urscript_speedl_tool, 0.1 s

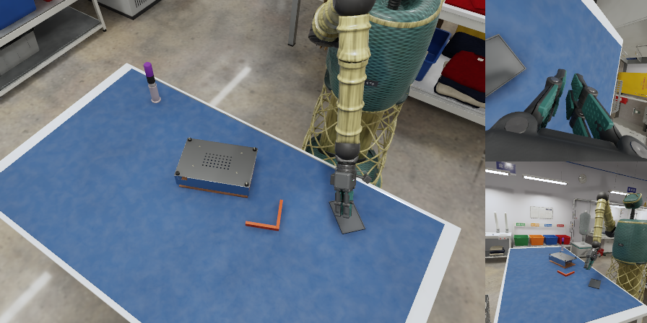R 347 1201 658, -1 74 -68, -54 -57 -61, 12. Base. Camera 2132, -1 81 59, 100 1 0

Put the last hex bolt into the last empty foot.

speedl(in_tool([0.129, -0.178, 0.017, 0.79, 0.05, -0.65]), a=5)
rq_move(227)
set_base([0.000, 0.000, 0.00])
